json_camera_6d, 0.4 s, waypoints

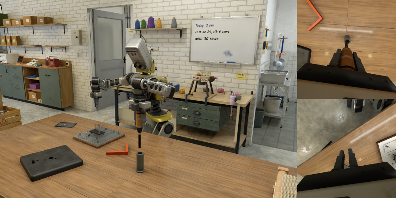R -434 57 1984, -1 97 23, 62 19 -76, 14. L -44 126 1206, -1 97 24, 75 16 -64, 35. Base. Camera 666, 0 -97 -24
{"right": {"position": [-0.434, 0.057, 1.984], "rotation": [0.781, -0.137, 0.609, 0.625, 0.187, -0.758], "gripper": 0.014}, "left": {"position": [-0.044, 0.126, 1.206], "rotation": [0.661, -0.173, 0.730, 0.750, 0.163, -0.641], "gripper": 0.035}, "base": [0.000, 0.000, 0.000]}

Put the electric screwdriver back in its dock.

{"right": {"position": [-0.434, 0.057, 1.984], "rotation": [0.777, -0.139, 0.614, 0.630, 0.187, -0.754], "gripper": 0.014}, "left": {"position": [-0.044, 0.142, 1.204], "rotation": [0.653, -0.173, 0.737, 0.757, 0.160, -0.633], "gripper": 0.000}, "base": [0.000, 0.001, 0.000]}
